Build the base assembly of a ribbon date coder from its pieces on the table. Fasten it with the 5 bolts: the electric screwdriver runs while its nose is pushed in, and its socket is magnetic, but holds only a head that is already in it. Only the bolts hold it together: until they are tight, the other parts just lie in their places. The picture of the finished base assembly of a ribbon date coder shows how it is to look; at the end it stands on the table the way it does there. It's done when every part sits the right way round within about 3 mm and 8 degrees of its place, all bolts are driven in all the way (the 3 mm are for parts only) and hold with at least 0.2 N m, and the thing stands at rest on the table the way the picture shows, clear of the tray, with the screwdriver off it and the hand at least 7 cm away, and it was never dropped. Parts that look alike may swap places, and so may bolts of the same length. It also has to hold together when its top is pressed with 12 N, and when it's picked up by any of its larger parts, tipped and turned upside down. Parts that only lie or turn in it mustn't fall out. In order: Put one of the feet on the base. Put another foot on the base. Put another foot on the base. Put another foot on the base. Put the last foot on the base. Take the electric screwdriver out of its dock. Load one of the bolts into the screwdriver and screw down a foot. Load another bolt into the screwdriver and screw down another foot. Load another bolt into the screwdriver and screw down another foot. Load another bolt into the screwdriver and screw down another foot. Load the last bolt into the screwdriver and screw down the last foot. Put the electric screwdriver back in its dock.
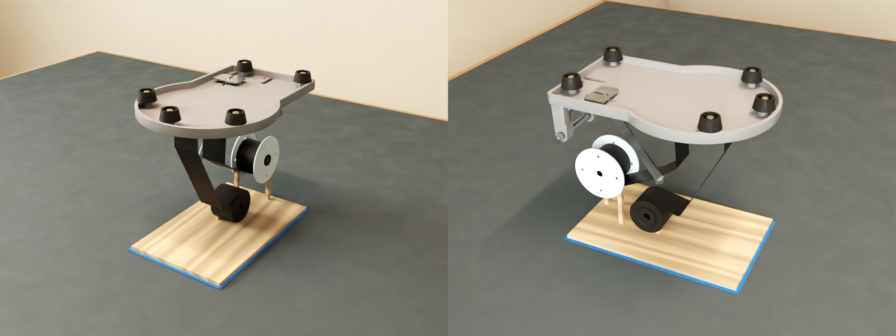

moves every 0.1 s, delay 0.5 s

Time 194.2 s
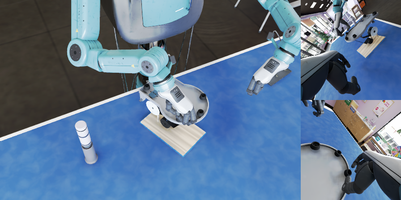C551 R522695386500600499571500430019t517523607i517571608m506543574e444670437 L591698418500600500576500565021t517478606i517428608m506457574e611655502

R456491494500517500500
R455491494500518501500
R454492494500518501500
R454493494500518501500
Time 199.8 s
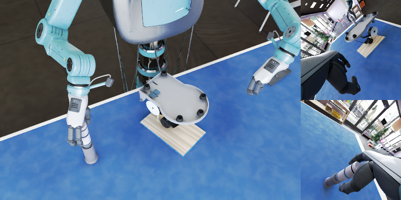C551 R444703378499600500475500403069t515505624i524589625m506589625e410671462 L591698418500600500576500565021t517478606i517428608m506457574e611655502

hold
hold
hold
hold
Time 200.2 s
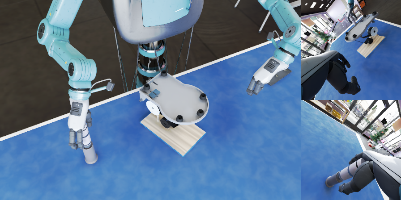C551 R444707378499600500475499403070t515504624i524589625m506589625e411672463 L591698418500600500576500565021t517478606i517428608m506457574e611655502

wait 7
R500502500
R500504500
R499506500
R499506499
R499507500
R500509501
R500509501
R500509502
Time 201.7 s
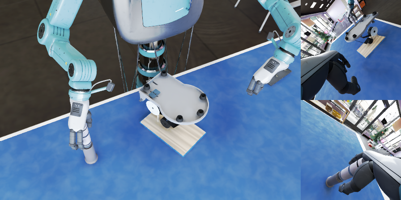C551 R444708378499600500475499403070t515504624i524589625m506589625e411672463 L591698418500600500576500565021t517478606i517428608m506457574e611655502

R499509502502500500500
Re497499500
hold
hold
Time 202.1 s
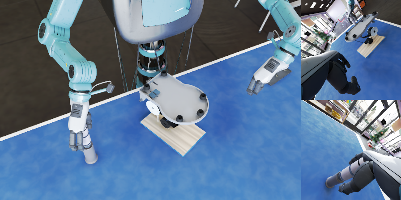C551 R444709378499600498475498403070t515504624i524589625m506589625e411672464 L591698418500600500576500565021t517478606i517428608m506457574e611655502

hold
R500509503
R500509504
R500509505t500505500i500496500m500495500
R500509504i500495500
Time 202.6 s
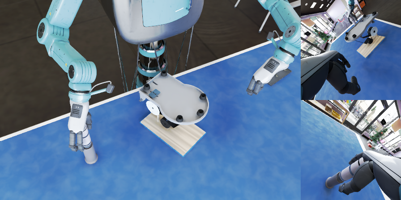C551 R444709377499600498475498403070t515504624i524589625m506589625e410672463 L591699418500600500576500565021t517478606i517428608m506457574e611655502

Rt500505500i500495500m500495500
Rt500505500i500495500m500495500
Rt500504500i500495500m500495500
Rt500504500i500495500m500495500
Rt500504500i500495500m500495500
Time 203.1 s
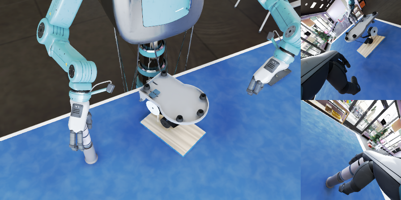C551 R444709378500600498475498403069t515505624i524589625m506588625e410672464 L591698418500600500576500565021t517478606i517428608m506457574e611655502

Rt500504500i500495500m500495500
Rt500504500i500495500m500495500
Rt500504500i500495500m500495500
Rt500504500i500495500m500495500
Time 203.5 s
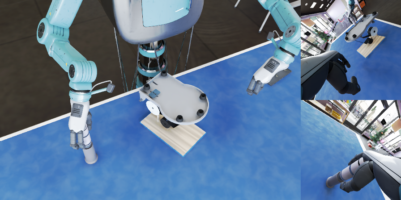C551 R444709378500600498475498403057t515511624i524583625m506582625e410672464 L591698418500600500576500565021t517478606i517428608m506457574e611655502

Rt500504500i500495500m500495500
Rt500504500i500495500m500495500
Rt500504500i500500499m500501500
Rt499504500i500501500
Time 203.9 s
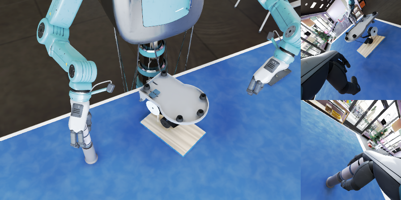C551 R444709378500600498475498403045t516516624i524576625m506575625e410672464 L591698418500600500576500565021t517478606i517428608m506457574e611655502

Rt499505500
Rt500505500
Rt500505500
Rt500502500i499498500m500499500
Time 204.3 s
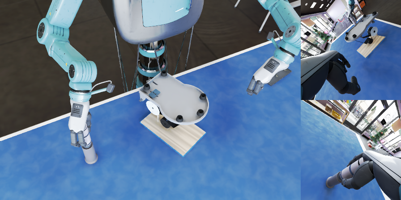C551 R444709378500600498475498403036t516520624i524571626m506571626e410672464 L591698418500600500576500565021t517478606i517428608m506457574e611655502

Rt501508498i499494499m500495499
Rt501515496i499491498m500492498
Rt502518494i499490497m500491497
Rt502518494i499489497m500491497
Rt502518495i499490498
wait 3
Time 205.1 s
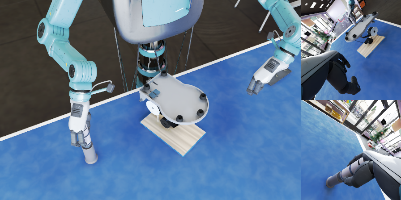C551 R444709378500600498475498403028t515527624i524570625m506570625e410672464 L591698418500600500576500565021t517478606i517428608m506457574e611655502

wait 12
R499508503
R499503501
R499496500
R499488500
R500480500
R501471500
R500467500
R499465500
R500467501
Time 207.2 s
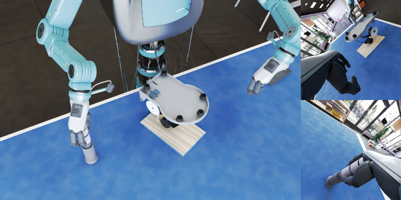C551 R444708378500600500475500403028t515527624i525571626m506570625e410672463 L591699417500600500576499565021t517478606i517428608m506457574e611655502

R500467500
R500468500
R500474499
R499481499
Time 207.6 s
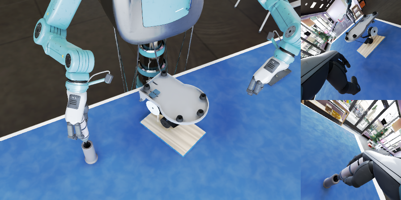C551 R444697378499600500475500403028t515527624i524571626m506570625e409670460 L591698418500600500576500565021t517478606i517428608m506457574e611655502

R500489500
hold
hold
hold
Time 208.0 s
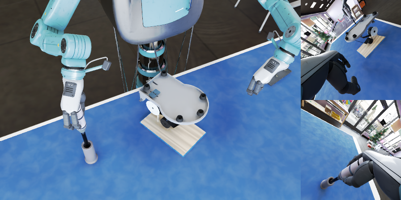C551 R444683378500600500475500403028t515527624i524571626m506570625e408667455 L591698418500600500576500565021t517478606i517428608m506457574e611655502

hold
R500499500
L500503500
Re497501497 L500506500e498508500
R500498500e497505494 L500509500e499513500
Re499508492 L500512500e500516500
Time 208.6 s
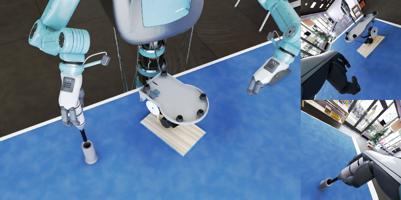C551 R444680378499600500475500403028t515527624i524571626m506570625e408665452 L591698418500600500576500565021t517478606i517428608m506457574e611655502

Re500510491 L501514500e501517500
Re500511490 L500517501e501519500
Re500512489 L500518501e501521500
Re500513487 L500520500e501523499
Re501514486 L500521500e502525499
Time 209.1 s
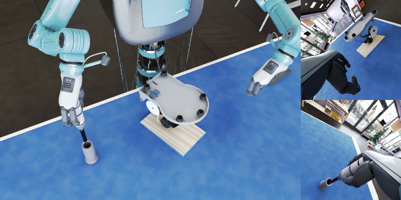C551 R444680378499600500475500403028t515527624i524571626m506570625e408666451 L591701418500600500576500565021t517478606i517428608m506457574e610658502

R500498500e501514485 L500522500e502525499
Rt501518495e501513484 L500521500e503525499
Re498510484 L500521500e503525499
Re490502486 L500521500e503525499
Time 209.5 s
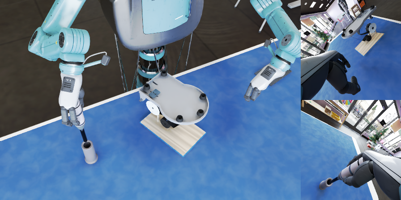C551 R444680378500600500475500403028t515527624i525571626m506570625e408671447 L591708418500600500576500565021t517478606i517428608m506457574e610666502

R500499500e484495488 L501520500e503523499
Re482494487 L500518500e505524499
Re485497487 L500519501e507526499
R500499499e488496490 L500514499e506520499
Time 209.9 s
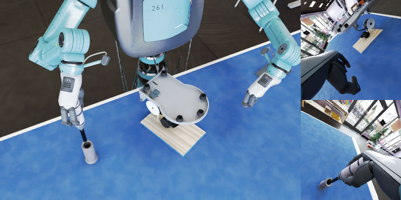C551 R444679378500600500475500403028t515527624i525571626m506570625e408677441 L591717418500600500576499565021t517478606i517428608m506457574e611676501

L500510500e504515499
R500499501e495497496 L500507501
L500506501
hold
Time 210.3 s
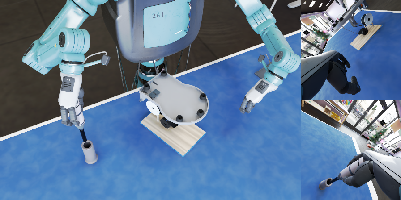C551 R444679378499600500475500403028t515527624i525570626m506570625e403676436 L591724418500600500576500565021t517478606i517428608m506457574e611685501

hold
hold
hold
hold
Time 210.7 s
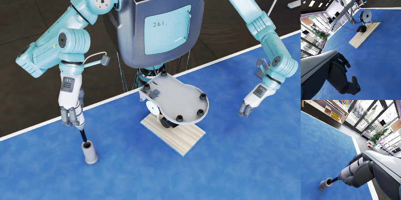C551 R444680378500600500475500403028t515527624i525570626m506570625e400675433 L591730418500600500576500565021t517478606i517428608m506457574e613692501

R500499500 L500500500
hold
hold
hold
hold
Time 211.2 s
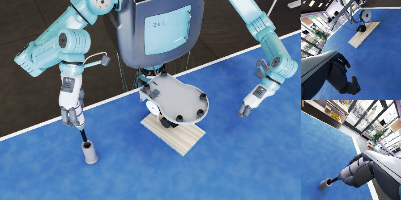C551 R444680378500600500475500403028t515527624i525570626m506570625e400674433 L591731418500600500576500565021t517478606i517428608m506457574e613692501

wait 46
Rm500492498
hold
hold
hold
hold
hold
hold
hold
hold
hold
hold
hold
hold
hold
Rm500492497
hold
hold
hold
hold
hold
hold
hold
hold
hold
hold
hold
hold
hold
hold
hold
hold
hold
hold
hold
hold
hold
hold
hold
hold
hold
hold
hold
hold
hold
L501499501t500498500i500502500
L505496507501503500500i500503499
L510493515501506500500t500496499i501505498m500500497
L519493525502511501500t500494499i501505498
L526496535503515501500t500496499i500503499m500500497
L530498540504517501500t500496499i500503499m500500497
L531499541504518501500t500499500i500501500m500500497
L532500542504518501500t500497500i500503500m500500497
L532502542505519501500t500499500i500502501m500500497
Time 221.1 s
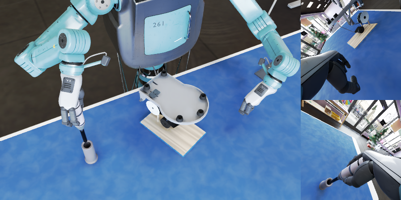C551 R444680378500600500475500403028t515527624i525570626m506570625e400674433 L593730420500600501579499562017t517476606i517431607m506456573e615691503

L532503542505519501500t501497499i501504500m500500497
L532503541505518501500i500502500m500500497
L532505542505518501500t501496499i501503499m500500497e512488512
L532507541504518501500t500496499i500503499m500499498e513485511
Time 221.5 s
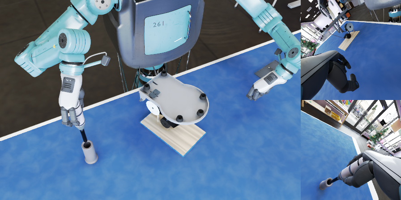C551 R444680378500600500475500403028t515527624i525570626m506570625e400674433 L605728436500600505591498541010t517471605i518435606m506456569e621687510

L529507537504517501500t500496500i500504500m500499498e512483510
L524505532503514501500t500497500i500503500m500499499
L517506524503510500500t500497500i500503500
L511507515502507500500t499503502i499497502m500501508e502494503
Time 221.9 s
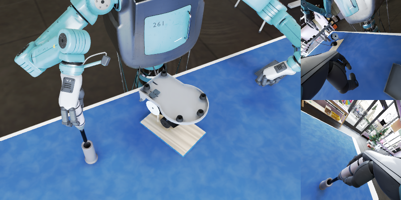C551 R444680378500600500475500403028t515527624i525570626m506570625e400674433 L619729454501599511599497515006t518468605i518439606m506456565e626682516

L505504508
L502501503t500504502
hold
Lm500500502
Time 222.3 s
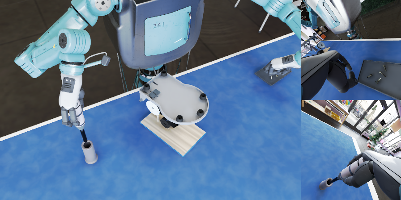C551 R444680378500600500475500403028t515527624i525570626m506570625e400675432 L631732470502599516600499491000t518464604i519442606m506455563e631676521

Lm500500502
Lm500500502
Lm500500502
Lm500500502
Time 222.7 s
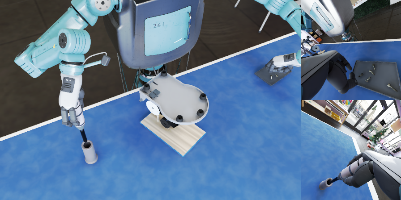C551 R444680378500600500475500403028t515527624i525570626m506570625e400675432 L634734474503598517599499485003t517466606i518439608m506457570e631675522

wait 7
L500500500
hold
hold
hold
hold
hold
Ri498490497 L500502501
L500508502
L500513503
Ri498490498 L499516504
L499518505
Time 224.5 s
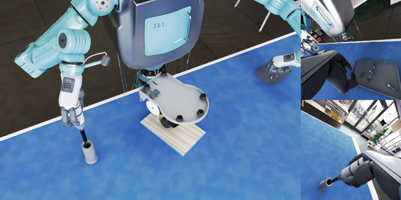C551 R444680378500600500475500403028t515527624i525570626m506570625e400675432 L634734474503598517599499485004t518467607i518439608m507457574e631675522

L499518504
L499515502
L499511502
L500507501
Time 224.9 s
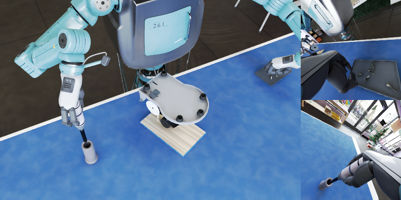C551 R444680378500600500475500403028t515527624i524570625m506570625e400675432 L634737475503598517599499485004t518467607i518439608m507457574e631676522

hold
hold
hold
hold
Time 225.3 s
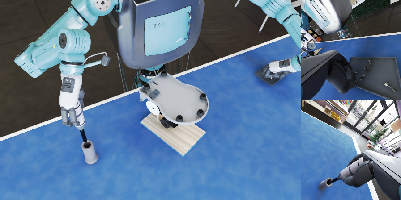C551 R444680378500600500475500403028t515527624i524570626m506570625e400675432 L634744476503598517599499485004t518467607i518439608m507457574e629678522

L500500500
L500502500
L500503500
Rt501518494 L500505500
L500505500
L500505500
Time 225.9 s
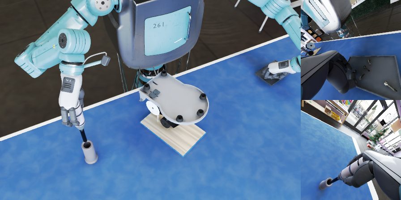C551 R444680378500600500475500403028t515527624i524570626m506570625e400675432 L634745476503598517599499485004t518467607i518439608m507457574e629679521

L500507500
L500500500
Lt499500501i500500501
hold
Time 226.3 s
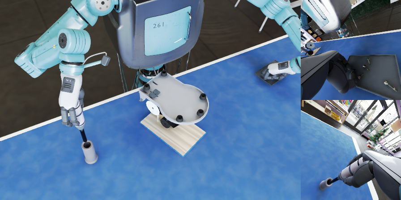C551 R444680378500600500475500403028t515527624i524570626m506570625e400675432 L634747476503598517599499485004t518467606i518439608m507457574e629680521

hold
hold
hold
Rt500518495 Lt500498500i500502500
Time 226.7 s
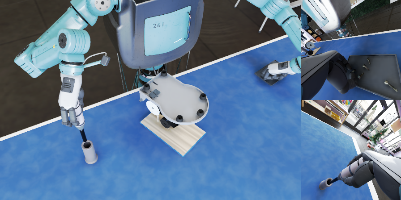C551 R444680378500600500475500403028t515527624i524570626m506570625e400675432 L634747476504598517599499485004t518467606i518440607m507457574e629680521

L500501500t500499499
Lt500497498i500503498m500500498
Rt501518495 Lt501495498i501505498m500500497
L500501500m500500497
Rt502518495 L500501500t500496499m500500497
L500501500t500499500m500500497
L500501500t500498500i500502500m500500497
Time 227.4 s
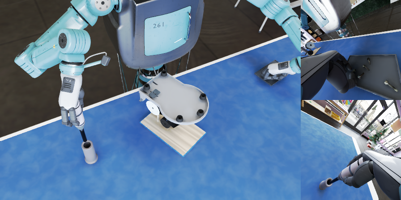C551 R444680378500600500475500403028t514527624i524570626m506570625e400675432 L634747476503598517599499485002t518466606i518441608m507457574e629680521

Lm500500497
L500502500t500497499i500503499m500500497
Lm500500497
Lt500496499m500500497
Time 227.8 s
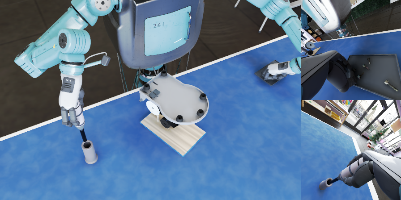C551 R444680378500600500475500403028t514527624i524570626m506570625e400675432 L634747476503598517599499485000t518461604i519445606m507457571e629680521

Lm500499498
L500501500m500499498
hold
Li501504499m500499499
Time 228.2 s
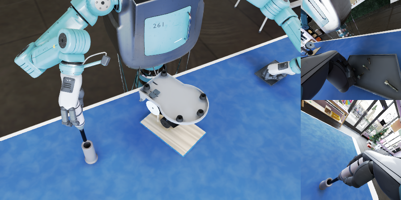C551 R444680378500600500475500403028t514527624i524570626m506570625e400675432 L634747476503598517599499485000t518461605i519446606m507457567e629680521

hold
Le494511500
L501500501t500498499i500502499
L501497501m500500501
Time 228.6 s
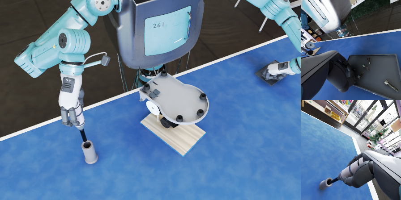C551 R444680378500600500475500403028t514527624i524570626m506570625e400675432 L634747476503598517599499485000t518460605i519446606m507456564e629680521

L501493501
Rt502518495 L500491500
L500492500
hold
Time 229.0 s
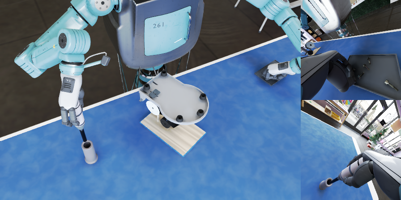C551 R444680378500600500475500403028t514527624i524570626m506570625e400675432 L634747476503598517599499485000t518460605i519446607m507455563e628681521

hold
hold
hold
hold
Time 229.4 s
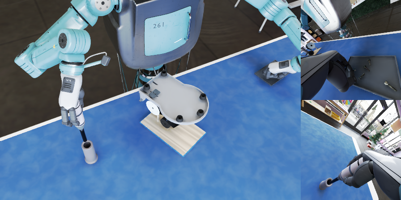C551 R444680378500600500475500403028t514527624i524570626m506570625e400675432 L634745476504598517599499485000t518460605i519446607m507455563e628682522

Lm500500501
hold
hold
hold
hold
hold
Rt502518495
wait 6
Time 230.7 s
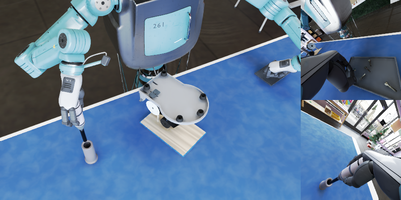C551 R444680378500600500475500403028t515527624i524570626m506570625e400675432 L634744476503598517599499485000t518460605i519446607m507455564e628681522

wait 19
Rm500492497
hold
hold
hold
Ri499491498
hold
hold
hold
hold
hold
hold
hold
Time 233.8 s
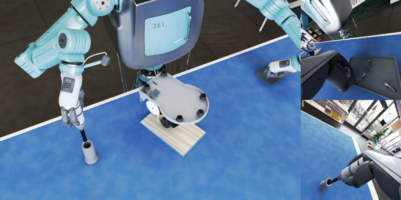C551 R444680378500600500475500403028t515527624i524570626m506570625e400675432 L634744476503598517599499485000t518460605i519446607m507455564e628681522

Lt500498500
hold
hold
Lt500498499i501503499
hold
hold
Rt502518495
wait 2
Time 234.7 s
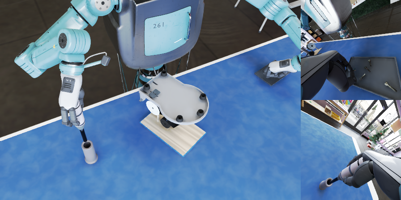C551 R444680378500600500475500403028t515527624i524570626m506570625e400675432 L634744476503598517599499485000t518460606i519446607m507455564e628681522

hold
hold
hold
hold
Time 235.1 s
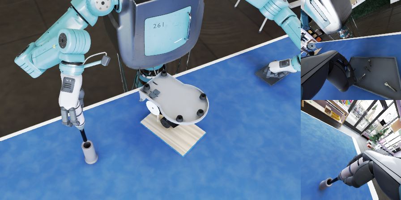C551 R444680378500600500475500403028t515527624i524570626m506570625e400675432 L634744476503598517599499485000t518460606i520446607m507455564e628681522

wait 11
Lt500496498i500505497m500501501
Lt501491495i501509494
Lt502486491i503513491
Lm500500499
Lt502486491i503514491m500499498
hold
hold
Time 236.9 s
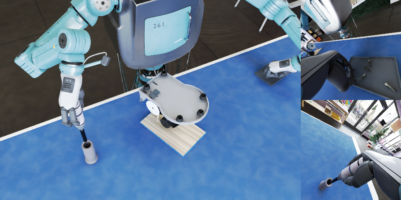C551 R444680378500600500475500403028t515527624i524570626m506570625e400675432 L634744476503598517599499485000t518460606i519446607m507455565e628681522

hold
R500496500 L499499502
R502488500e494483497 L494497506501498501500m500500499
R504479501e491470493 L490494509503496503500
